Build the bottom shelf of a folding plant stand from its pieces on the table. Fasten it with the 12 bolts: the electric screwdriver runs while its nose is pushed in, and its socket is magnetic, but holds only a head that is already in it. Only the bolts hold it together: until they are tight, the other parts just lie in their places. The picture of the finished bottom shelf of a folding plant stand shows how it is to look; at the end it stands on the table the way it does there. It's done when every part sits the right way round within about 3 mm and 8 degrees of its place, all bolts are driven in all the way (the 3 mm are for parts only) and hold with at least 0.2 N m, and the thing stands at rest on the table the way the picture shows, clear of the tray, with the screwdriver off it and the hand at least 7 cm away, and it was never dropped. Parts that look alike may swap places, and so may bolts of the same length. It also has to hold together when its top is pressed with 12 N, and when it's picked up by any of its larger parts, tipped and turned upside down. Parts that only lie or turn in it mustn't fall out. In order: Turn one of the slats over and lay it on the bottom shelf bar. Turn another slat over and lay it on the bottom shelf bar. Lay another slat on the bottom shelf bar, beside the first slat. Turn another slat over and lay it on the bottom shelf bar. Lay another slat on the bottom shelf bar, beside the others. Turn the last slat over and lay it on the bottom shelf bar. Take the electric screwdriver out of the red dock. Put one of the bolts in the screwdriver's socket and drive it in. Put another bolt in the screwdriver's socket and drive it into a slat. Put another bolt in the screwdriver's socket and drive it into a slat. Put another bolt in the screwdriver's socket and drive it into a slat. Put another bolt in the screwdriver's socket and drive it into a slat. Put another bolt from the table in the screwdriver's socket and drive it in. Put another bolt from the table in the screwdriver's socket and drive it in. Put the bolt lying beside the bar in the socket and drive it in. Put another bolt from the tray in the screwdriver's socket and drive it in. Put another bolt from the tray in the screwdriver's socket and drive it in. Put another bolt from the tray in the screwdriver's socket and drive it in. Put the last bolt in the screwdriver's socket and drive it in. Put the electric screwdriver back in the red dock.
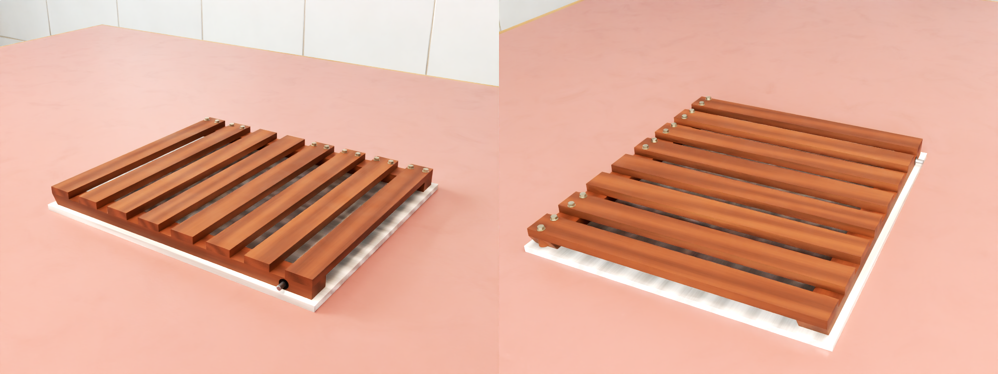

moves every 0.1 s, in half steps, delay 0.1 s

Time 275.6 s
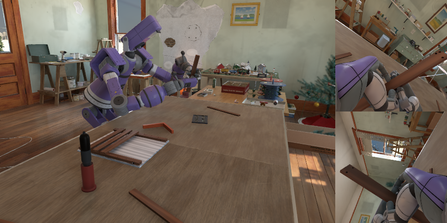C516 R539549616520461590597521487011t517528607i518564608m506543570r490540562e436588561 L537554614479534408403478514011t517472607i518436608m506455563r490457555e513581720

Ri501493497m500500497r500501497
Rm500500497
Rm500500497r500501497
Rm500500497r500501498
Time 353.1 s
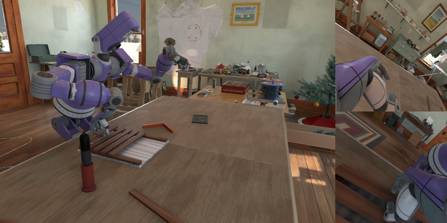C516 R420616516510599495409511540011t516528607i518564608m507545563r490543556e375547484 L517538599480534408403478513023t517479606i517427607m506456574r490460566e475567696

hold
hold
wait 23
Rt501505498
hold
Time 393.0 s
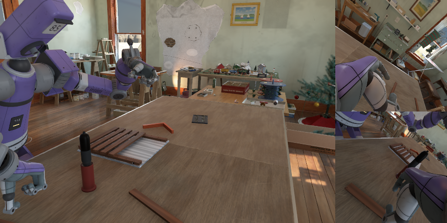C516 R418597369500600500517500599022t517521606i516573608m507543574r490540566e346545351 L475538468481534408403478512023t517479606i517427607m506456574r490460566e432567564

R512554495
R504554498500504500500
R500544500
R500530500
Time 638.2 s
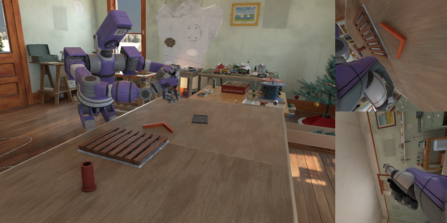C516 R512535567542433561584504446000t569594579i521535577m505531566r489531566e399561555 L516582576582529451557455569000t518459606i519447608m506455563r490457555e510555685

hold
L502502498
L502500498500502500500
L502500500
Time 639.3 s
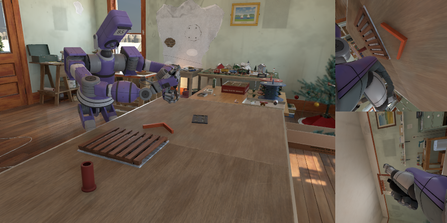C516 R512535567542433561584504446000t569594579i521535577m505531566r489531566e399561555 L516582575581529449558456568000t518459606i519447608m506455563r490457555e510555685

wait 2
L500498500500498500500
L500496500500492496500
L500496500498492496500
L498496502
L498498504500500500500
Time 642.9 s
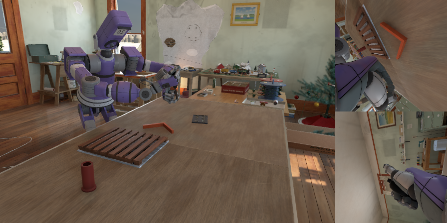C516 R512535567542433561584504446000t569594579i521535577m505531566r489531566e399562555 L516583575582529450557455569000t519460607i519448608m506455563r490457555e510555685

hold
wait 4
L500502500
L500502500500502502500
hold
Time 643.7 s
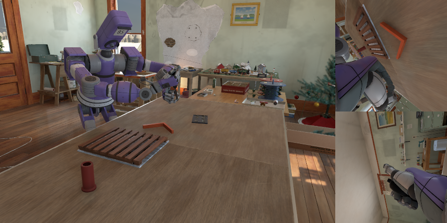C516 R512535567542433561584504446000t569594579i521535577m505531566r489531566e399562555 L516583575582529450558456569000t519460607i519448608m506455563r490457555e510555685

L500500500500498500500
hold
hold
Lt500485490
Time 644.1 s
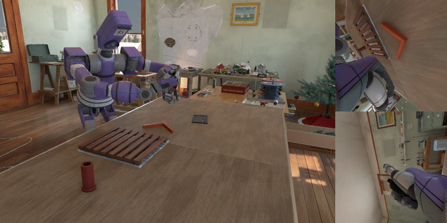C516 R512535567542433561584504446000t569594579i521535577m505531566r489531566e399562555 L516583575582529451557456569000t519460607i519448608m506455563r490457555e510555685

hold
hold
hold
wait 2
L500498500502508502500i503515489
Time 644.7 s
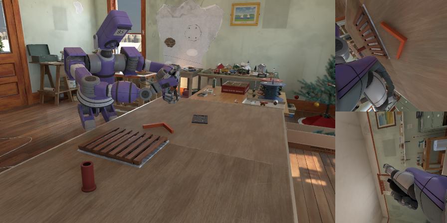C516 R512535567542433561584504446000t569594579i521535577m505531566r489531566e399562555 L516583575582529451557456569000t519460607i519448608m506455563r490457555e510555685

L500496500503518508500
L502494500503524510500
L502496502505524512500t500485489
L500496502505524512500m501499499
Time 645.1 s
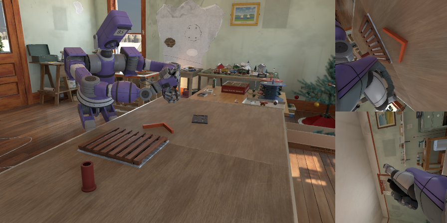C516 R512535567542433561584504446000t569594579i521535577m505531566r489531566e399562555 L516582575573535441568458560000t519460607i520448608m506455563r490457555e510552688

L500496500505524512500
L500498500503522510500
L502498500503518508500
L502498500502510506500
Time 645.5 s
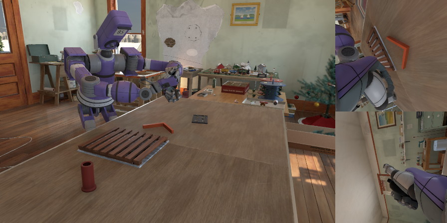C516 R512535567542433561584504446000t569594579i521535577m505531566r489531566e399561555 L515582575559543432580462546000t518460607i520448608m507454562r490457555e510549690

L500498500500504502500
hold
hold
hold
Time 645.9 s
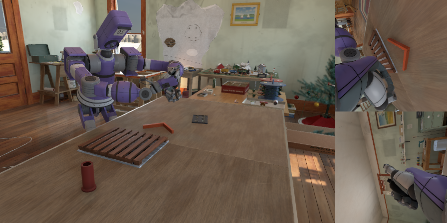C516 R512535567542433561584504446000t569594579i521535577m505531566r489531566e399561555 L515582575557544430582463543000t518460607i520448608m507454562r490457555e510549690

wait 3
L500498500500502502500
L500498500502508504500i503515490
L502500500505516508500
L502500500505522510500
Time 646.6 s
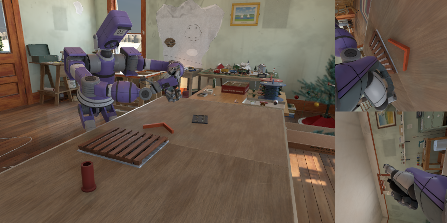C516 R512535567542433561584504446000t569594579i521535577m505531566r489531566e399561555 L515582575554545429584464541000t518460607i519448608m507454562r490457555e510548690

L502498500505524512500i503515489
L502498500505526512500t500484489
L500498500505524510500
L500498500503520508500
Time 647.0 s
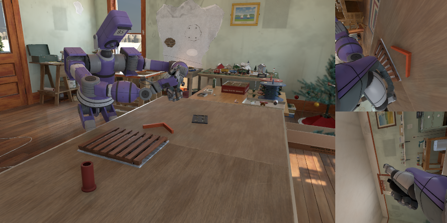C516 R512535567542433561584504446000t569594579i521535577m505531566r489531566e399561555 L515582575537551423592470525000t518460607i519448608m507455562r490457555e510549688

L500498500503514508500
L500498500502508504500
hold
hold
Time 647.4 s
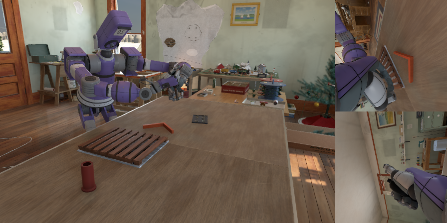C516 R512535567542433561584504446000t569594579i521535577m505531566r489531566e399561555 L515582574526555420596475514000t518460607i519448608m507455562r490457555e511551685

hold
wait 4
L500500500502504502500
L500500500504512506500
L500500500503520510500e502500474
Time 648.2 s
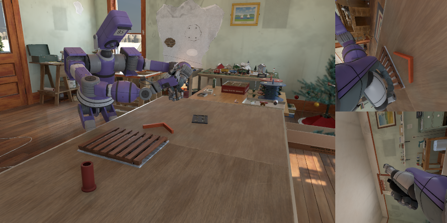C516 R512535567542433561584504446000t569594579i521535577m505531566r489531566e399561555 L515582575524555420596475512000t518460607i519448608m507455562r490457555e511551685

L502498500505522512500
L502496500505522510500
L502500500505524510500
L502498498503522510500
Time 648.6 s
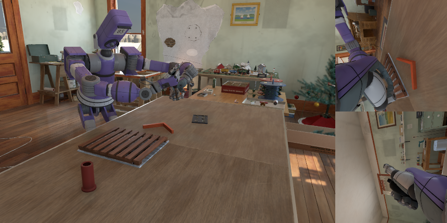C516 R512535567542433561584504446000t569594579i521535577m505531566r489531566e399561555 L514583575508559420598483497000t518460607i520448608m507455562r490457555e511551679

L500498500503516508500t501484488
L500498500502508504500i503515489
hold
hold
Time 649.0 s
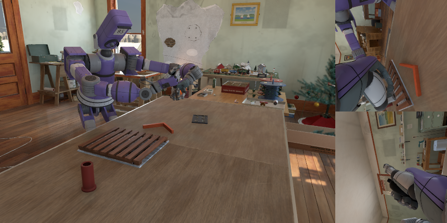C516 R512535567542433561584504446000t569594579i521535577m505531566r489531566e399561555 L514582575494561421598489484000t517460607i519448608m507455562r490457555e511552672

L500498500502500500500
R500500500500500500500
hold
hold
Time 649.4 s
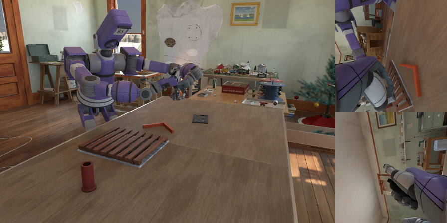C516 R512535567542433561584504446000t569594579i521535577m505531566r489531566e399561555 L514582575494561421598489484000t517460607i519448608m507455562r490457555e511552672

L498500500
hold
L500502500
hold
L502504502500498498500
hold
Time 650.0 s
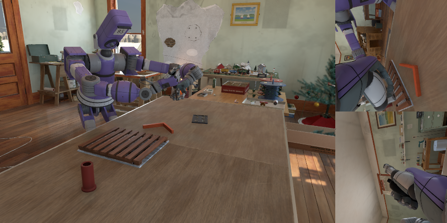C516 R512535567542433561584504446000t569594579i521535577m505531566r489531566e399561555 L514583575494561421598489484000t517460607i519448608m507455562r490457555e511552672

hold
hold
Li503515490
hold
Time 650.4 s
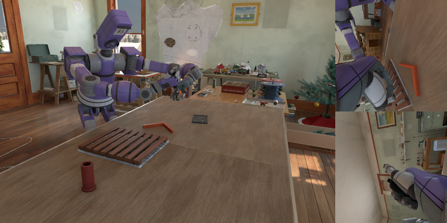C516 R512535567542433561584504446000t569594579i521535577m505531566r489531566e399561555 L514583575495561421598488485000t517460607i519448608m507455562r490457555e511552673

hold
hold
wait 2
L498498500498498500500
L496496500498496498500
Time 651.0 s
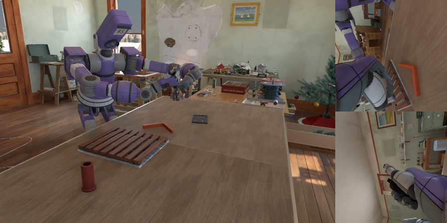C516 R512535567542433561584504446000t569594579i521535577m505531566r489531566e399561555 L514583575495561421598488485000t517459607i519448608m507455562r490457555e511552673

L496496502498494498500
L496498500
L496500498
L498500496
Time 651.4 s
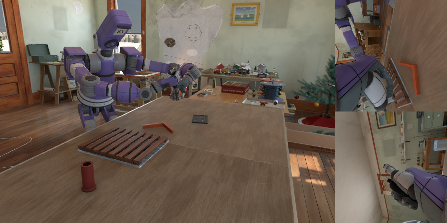C516 R512535567542433561584504446000t569594579i521535577m505531566r489531566e399561555 L514583575498560420598487488000t517459607i519448608m507455562r490457555e511552675

L502500496
L506500496500502500500t502484488
L506498498
L504498500
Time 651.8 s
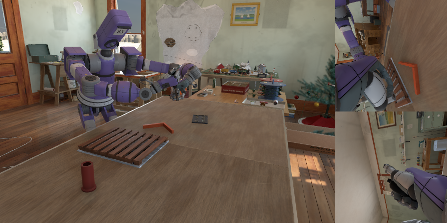C516 R512535567542433561584504446000t569594579i521535577m505531566r489531566e399561555 L514583574498560420598487488000t517459607i519448608m507455562r490457555e511553673

L502498504
L500496506502502500500
L497496508
L494498504
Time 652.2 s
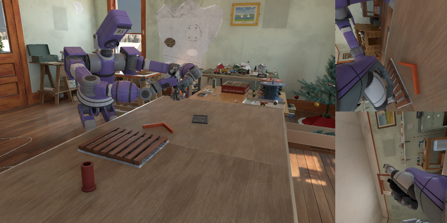C516 R512535567542433561584504446000t569594579i521535577m505531566r489531566e399561555 L515582575497561420598487487000t517459607i519448608m507455562r490457555e511552673

L492500501
L494500500500502502500
L496500498
L498500494
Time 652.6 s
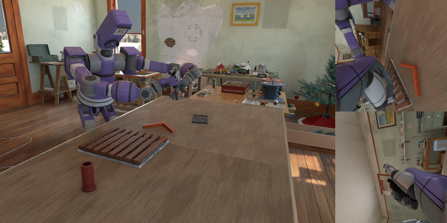C516 R512535567542433561584504446000t569594579i521535577m505531566r489531566e399561555 L513582575496561421598488486000t517459607i519448608m507455562r490457555e511552674

L502500494
L504500496500502500500
L504500498
L504500500
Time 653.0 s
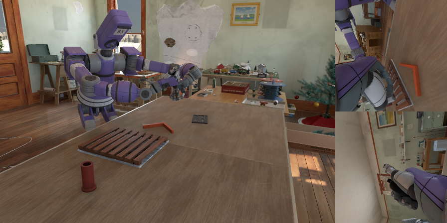C516 R512535567542433561584504446000t569594579i521535577m505531566r489531566e399561555 L514583574495561421598488485000t516459606i519448609m507455562r490457555e511553672

L502498502
hold
L498500502500502502500i503515489
Lt504485489
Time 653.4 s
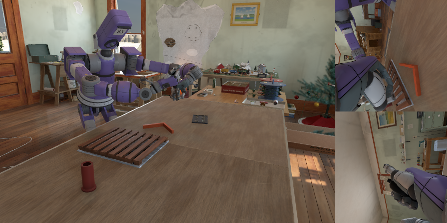C516 R512535567542433561584503446000t569594579i521535577m505531566r489531566e399561555 L514582575495561421598488484000t516459606i519448609m507455562r490457555e511553672

hold
hold
hold
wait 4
L498500500500494496500
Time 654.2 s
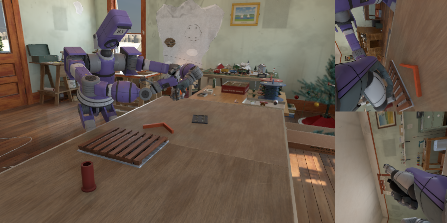C516 R512535567542433561584504446000t569594579i521535577m505531566r489531566e399561555 L514583575493561421598489484000t516459606i519448609m507455562r490457555e511553672

L498500500498490494500
L498500498
L500500496500498500500
L502500494
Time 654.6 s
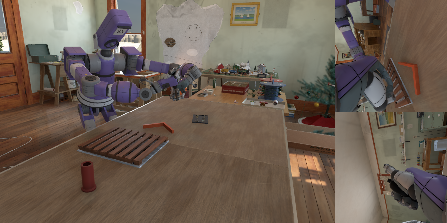C516 R512535567542433561584504446000t569594579i521535577m505531566r489531566e399561555 L514583575499560420598486488000t516459606i519448609m507455562r490457555e511553674

L504498496500502502500
L504496500
L504496502500502500500
L502496504
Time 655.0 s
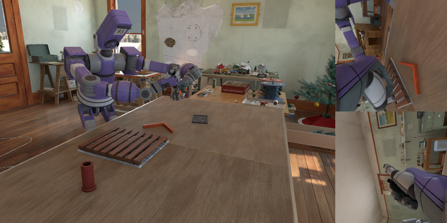C516 R512535567542433561584503446000t569594579i521535577m505531566r489531566e399561555 L514583574497560420598487487000t516459606i519448609m507455562r490457555e511553673

L498498504e502492502
L496498504502502502500
L496498502t505485489
L496500500
